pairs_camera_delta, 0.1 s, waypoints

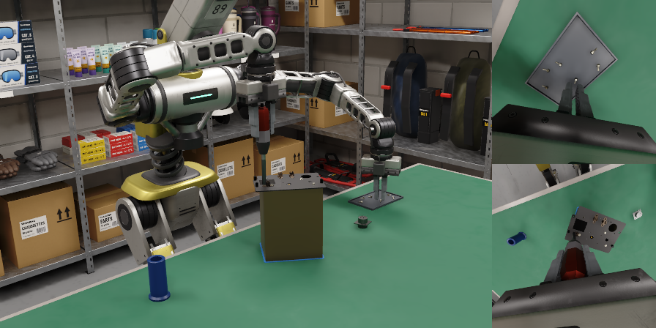R 39 -79 1375, 4 95 30, 81 -20 55, 33. L 405 95 1775, 4 95 30, 93 8 -36, 8. Base. Camera 1420, -4 -95 -30

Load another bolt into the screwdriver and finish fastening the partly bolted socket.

R: position x=-1 y=+0 z=-1 rotation rx=-0.3 ry=+0.1 rz=+0.0 grip=-10 | L: position x=+0 y=+0 z=+0 rotation rx=+0.2 ry=+0.3 rz=+0.4 grip=+1 | base forward=+0 left=+0 turn_left=+0.0
